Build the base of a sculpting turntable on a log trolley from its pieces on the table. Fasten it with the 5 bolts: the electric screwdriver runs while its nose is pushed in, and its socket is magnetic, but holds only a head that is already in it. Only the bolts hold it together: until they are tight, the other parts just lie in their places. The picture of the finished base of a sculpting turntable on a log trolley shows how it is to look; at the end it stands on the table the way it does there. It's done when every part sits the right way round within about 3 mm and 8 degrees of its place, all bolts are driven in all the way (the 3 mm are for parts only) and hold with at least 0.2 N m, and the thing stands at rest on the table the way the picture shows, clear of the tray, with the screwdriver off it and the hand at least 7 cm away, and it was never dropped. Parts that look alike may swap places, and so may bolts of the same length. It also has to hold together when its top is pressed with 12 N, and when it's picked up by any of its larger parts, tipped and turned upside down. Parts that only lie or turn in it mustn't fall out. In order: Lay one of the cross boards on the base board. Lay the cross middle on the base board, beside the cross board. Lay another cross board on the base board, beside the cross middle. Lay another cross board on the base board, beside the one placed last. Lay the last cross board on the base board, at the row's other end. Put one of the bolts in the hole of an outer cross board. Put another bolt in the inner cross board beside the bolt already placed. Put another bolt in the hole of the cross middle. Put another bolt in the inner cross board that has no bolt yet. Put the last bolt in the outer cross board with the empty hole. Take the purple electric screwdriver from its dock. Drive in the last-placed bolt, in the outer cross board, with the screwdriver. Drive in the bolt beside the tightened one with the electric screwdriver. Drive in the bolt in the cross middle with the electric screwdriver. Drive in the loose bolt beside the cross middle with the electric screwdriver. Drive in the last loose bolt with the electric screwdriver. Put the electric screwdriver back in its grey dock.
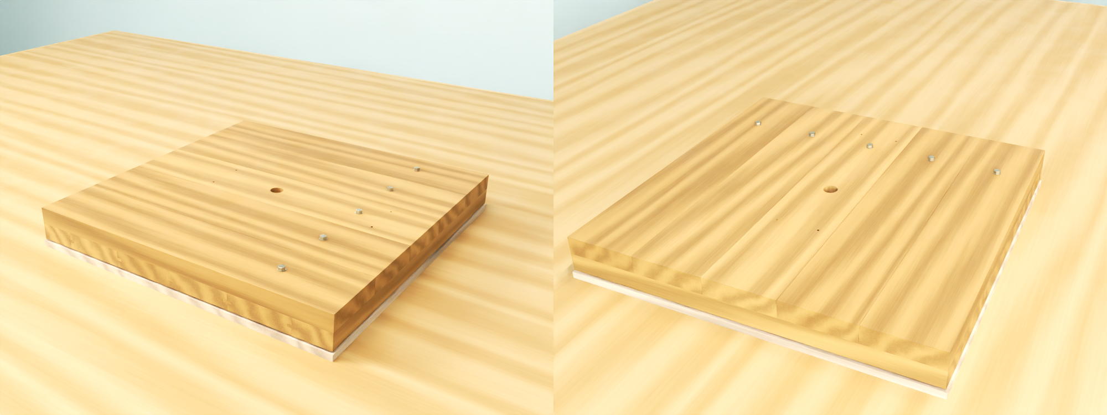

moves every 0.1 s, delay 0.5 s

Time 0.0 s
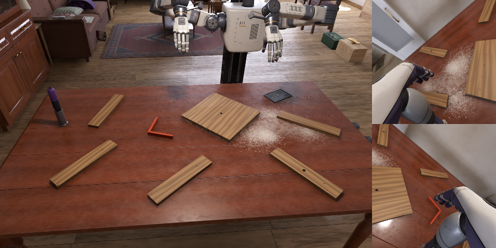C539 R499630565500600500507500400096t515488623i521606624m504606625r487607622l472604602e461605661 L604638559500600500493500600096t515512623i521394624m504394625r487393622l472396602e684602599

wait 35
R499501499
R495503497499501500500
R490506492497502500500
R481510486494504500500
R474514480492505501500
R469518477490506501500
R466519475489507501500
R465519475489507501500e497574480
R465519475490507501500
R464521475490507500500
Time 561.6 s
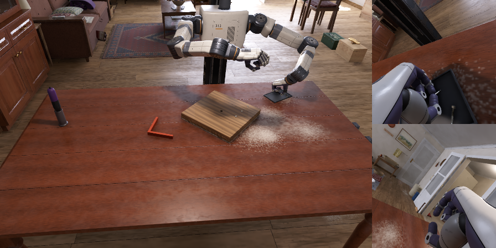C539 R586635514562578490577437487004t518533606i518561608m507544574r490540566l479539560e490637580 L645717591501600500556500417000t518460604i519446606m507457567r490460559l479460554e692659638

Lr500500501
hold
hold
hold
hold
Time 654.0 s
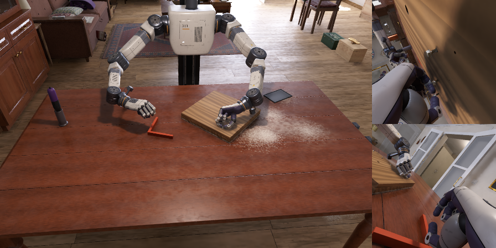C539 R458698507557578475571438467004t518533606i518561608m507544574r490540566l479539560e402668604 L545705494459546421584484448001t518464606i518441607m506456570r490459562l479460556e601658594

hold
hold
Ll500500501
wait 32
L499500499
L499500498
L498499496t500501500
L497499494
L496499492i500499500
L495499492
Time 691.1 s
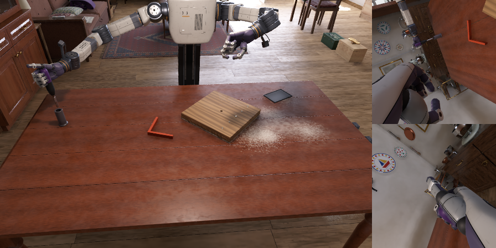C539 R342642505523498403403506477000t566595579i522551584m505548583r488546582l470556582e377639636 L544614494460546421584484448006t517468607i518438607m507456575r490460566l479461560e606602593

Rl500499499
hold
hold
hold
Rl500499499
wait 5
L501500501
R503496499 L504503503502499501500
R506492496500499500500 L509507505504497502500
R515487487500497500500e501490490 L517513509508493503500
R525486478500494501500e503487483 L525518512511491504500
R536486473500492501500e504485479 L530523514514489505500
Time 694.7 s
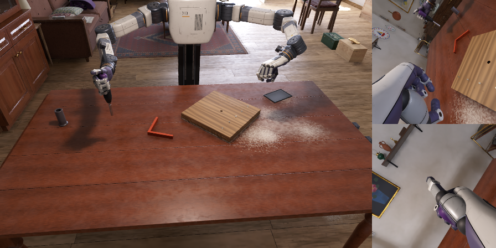C539 R428632477572497430431504428000t566595579i522551584m505548583r488545582l470555582e390629607 L596657520481592466593529524006t517468607i518438607m507456575r490460566l479461560e637613619

R557503501500490501500r500499497 L515512507507495502500
R558503502500490501500 L507506504503498501500
R558503502500490501500 L502502502501499500500
R557505503500489500500 L500500501
R556506504500490500500l500499499
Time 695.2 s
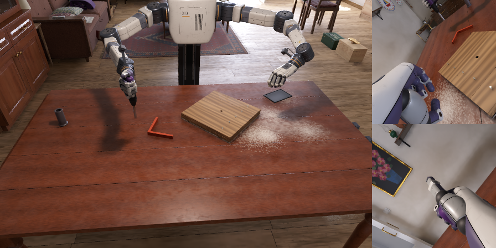C539 R457633476583497444444504417000t566595579i522551584m505548583r488545582l470555582e398632599 L610669527477596484584528548006t517468607i518438607m507456575r490460566l479461560e639616623

R556507506500490501500
R557506507500490501500
R556506508500490501500m500499496
R557506509500490500500
R556507509500490501500r500499497
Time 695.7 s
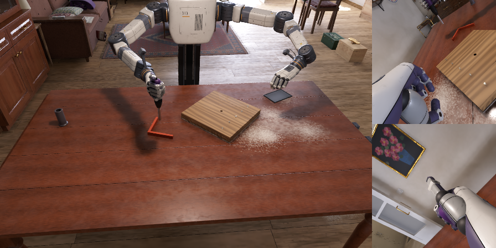C539 R486636477591496459460504409000t566595579i522550584m505548583r488545582l470555582e410636591 L613671529477596488581526552006t517468607i518438607m507456575r490460566l479461560e640617624

R555509509500490501500
R554509510500490501500i500499496
R553510513500490500500r500499496
R552509516500490500500
R551511518500490501500
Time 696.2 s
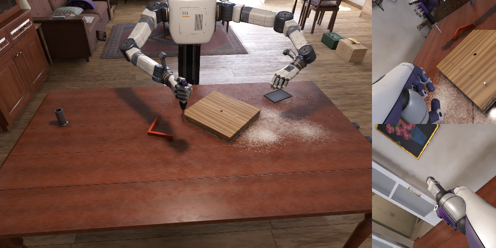C539 R514639481597496475476504403000t566595579i522550583m505547583r488545582l470554582e426642585 L613671529477596488582526552006t517468607i518438607m507456575r490460566l479461560e639617623

R550511521500490501500m500499496
R547512523500491501500
R538514521500493501500
R527515515499495501500
R514513508
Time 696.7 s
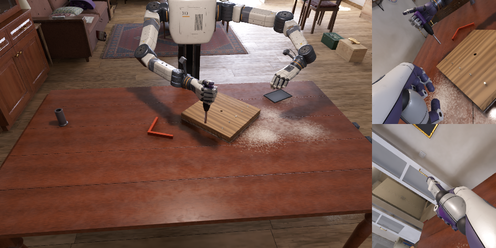C539 R540644487600496493493503400000t566595579i522550583m505547583r488544581l470554582e446649583 L613671529477596488582526552006t517468607i518438607m507456575r490460566l479461560e639617623

R506509503
R501504500
R500502500
hold
hold
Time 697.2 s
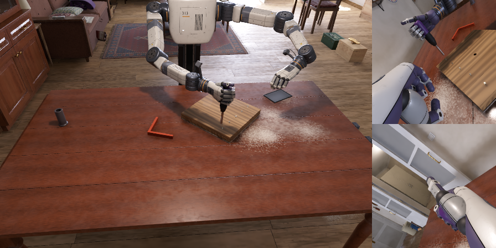C539 R559651497600497505505503400000t566595579i522550583m505547583r488544581l470554582e461654585 L613671529477596488582526552006t517468607i518438607m507456575r490460566l479461560e639617623

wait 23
R500501500499499500500
R501503500499500499500
R501506500
R500508500
R500510500
R500512501
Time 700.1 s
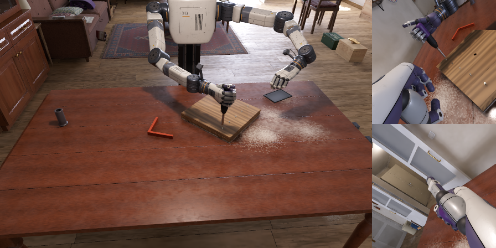C539 R559653497600497505505503400000t566595579i522550583m505547583r488544581l470554582e463655586 L613671529477596488582526552006t517468607i518438607m507456575r490460566l479461560e639617624

R500511501
R499512500i500499496l501499499
R500509499
hold
R499505499
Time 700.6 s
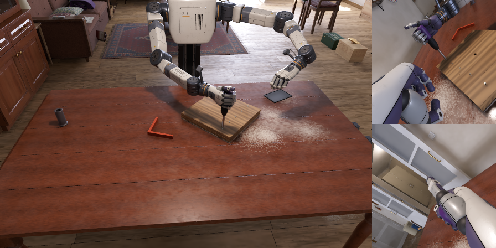C539 R560656497600496505505502400000t566595579i522550583m505547583r488544581l470554582e466657588 L613671529477596488582526552006t517468607i518438607m507456575r490460566l479461560e639617624

Rt497501501l500499499
R498506499
R499507499
hold
hold
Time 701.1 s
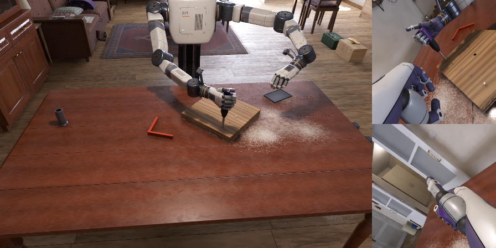C539 R560658497600497506506501400000t567595579i522550583m505547583r488544581l471554581e468658588 L613671529477596488582526552006t517468607i518438607m507456575r490460566l479461560e639617624

Rl500499499
hold
R498507499
hold
hold
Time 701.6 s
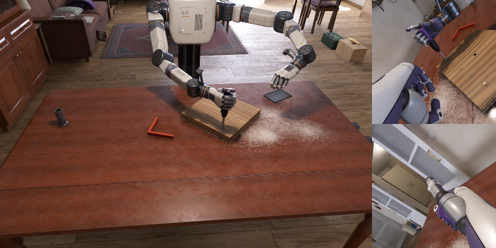C539 R560658497600497506506501400000t567595579i522550583m505547583r488544581l471553581e468658588 L613671529477596488582526552006t517468607i518438607m507456575r490460566l479461560e639617624

hold
hold
R499507499
hold
hold
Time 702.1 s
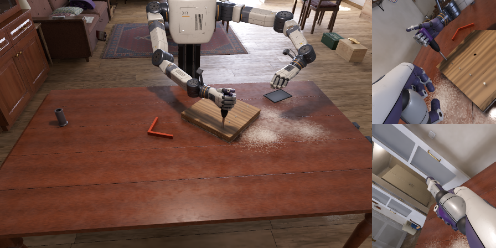C539 R560659497600497506506501400000t567595579i522550583m505547583r488544581l471553581e468658588 L613671529477596487582526552006t517468607i518438607m507456575r490460566l479461560e639617624

R498507499
hold
hold
hold
R499507499
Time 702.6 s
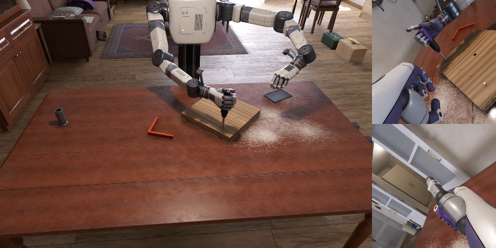C539 R560659497600497506506501400000t567595579i522550583m505547583r488544581l471553581e469658588 L613671529477596487582526552006t517468607i518438607m507456575r490460566l479461560e639617624

hold
R498508499
R498507499
hold
hold
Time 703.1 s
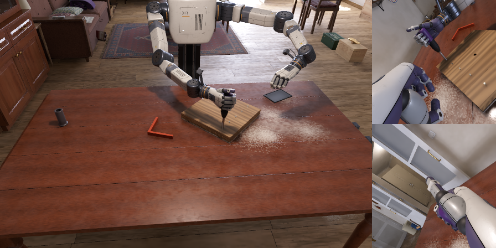C539 R560659497600497506506501400000t567595579i522550583m505547583r488544581l471553581e469658589 L613671529477596487582526552006t517468607i518438607m507456575r490460566l479461560e639617624

R498508499
hold
hold
hold
hold
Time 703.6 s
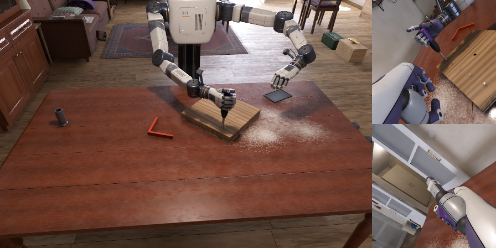C539 R560659497600497506506501400000t567595579i522550583m505547583r488544581l471553581e469658589 L613671529477596487582526552006t517468607i518438607m507456575r490460566l479461560e639617624

hold
hold
hold
hold
R499508499
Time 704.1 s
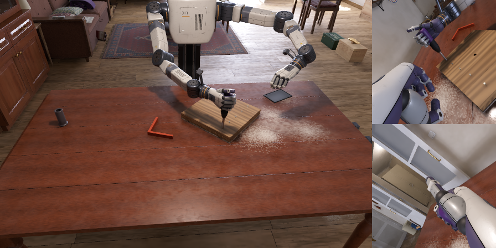C539 R560659497600497506506501400000t567595579i522550583m505547583r488544581l471553581e469658589 L613671529477596487582526552006t517468607i518438607m507456575r490460566l479461560e639617624

hold
hold
Rm500499496l500499499
R498507499
hold
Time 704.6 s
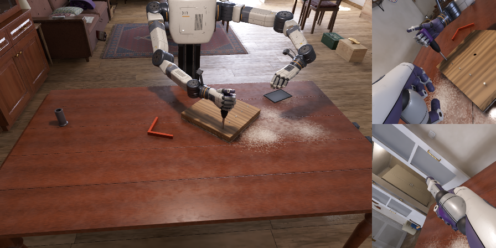C539 R560659497600497506506501400000t567595579i522550583m505547583r488544581l471553581e469658589 L613671529477596487582526552006t517468607i518438607m507456575r490460566l479461560e639617624

hold
R498508499
hold
hold
R498507499
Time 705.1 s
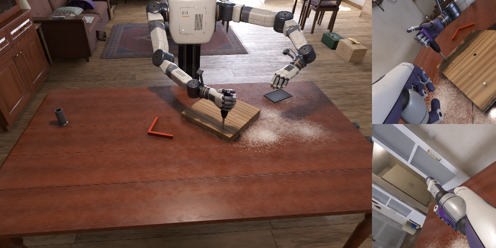C539 R560660497600497506506501400000t567595579i522550583m505546582r488544581l471553581e469658589 L613671529477596487582526552006t517468607i518438607m507456575r490460566l479461560e639617624

hold
R498507499
hold
hold
R498508499
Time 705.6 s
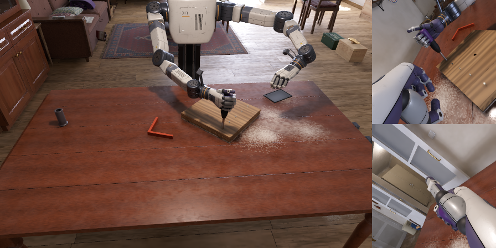C539 R560660497600497506506501400000t567595579i522550583m505546582r488544581l471553581e469658589 L613671529477596487582526552006t517468607i518438607m507456575r490460566l479461560e639617624

hold
Ri500499496m500499496r500499496
Ri500499496m500500495l500499499
hold
hold
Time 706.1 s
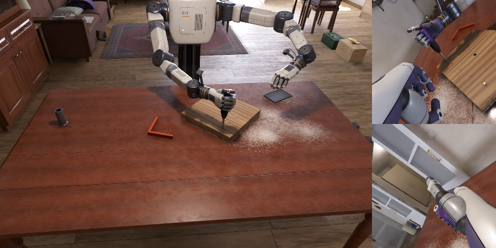C539 R560660497600497506506501400000t567595579i522550583m505546582r488544581l471553581e469658589 L613671529477596487582526552006t517468607i518438607m507456575r490460566l479461560e639617624

hold
hold
hold
hold
hold
hold
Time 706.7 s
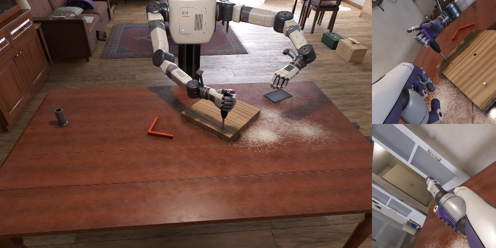C539 R560660497600497506506501400000t567594579i522549583m505546582r489543580l471552581e469658589 L613671529477596487582526552006t517468607i518438607m507456575r490460566l479461560e639617624

hold
Re556514529
hold
R498513500
Rr500499496l500499499
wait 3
Ri500499496m500500495r500500496
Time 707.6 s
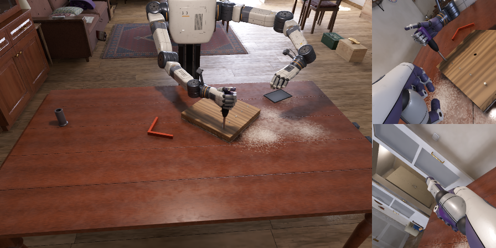C539 R560657497600495506506498400000t567595579i522549583m505546582r489542580l471552581e475660592 L613671529477596488582526552006t517468607i518438607m507456575r490460566l479461560e639617623

hold
hold
hold
hold
hold
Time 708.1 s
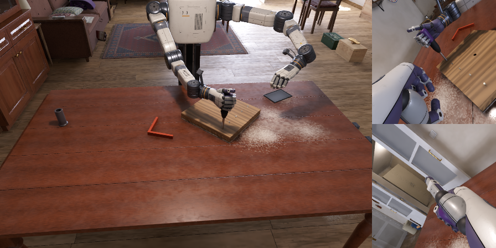C539 R560660498600497506506500400000t568594579i522548583m505545582r489542580l471552581e484661596 L613671529477596487582526552006t517468607i518438607m507456575r490460566l479461560e639617623

R497508497502500499500
hold
hold
hold
hold
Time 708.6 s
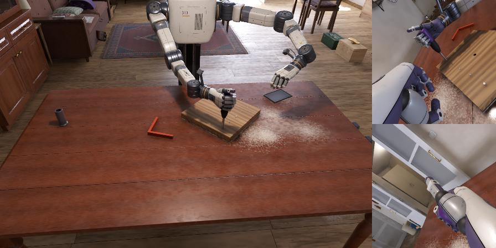C539 R560660498600497506506500400000t568594579i522548583m505545582r489542580l471552581e484661596 L613671529477596487582526552006t517468607i518438607m507456575r490460566l479461560e639617623

hold
hold
hold
hold
hold
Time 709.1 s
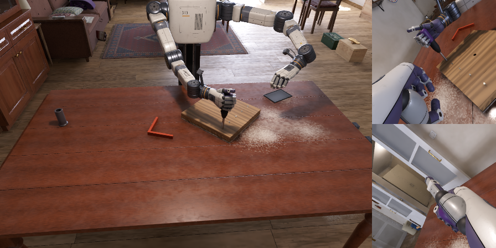C539 R560660498600497506506500400000t568594579i522548583m505545582r489542580l471552581e484661596 L613671529477596487582526552006t517468607i518438607m507456575r490460566l479461560e639617623

hold
hold
hold
hold
hold
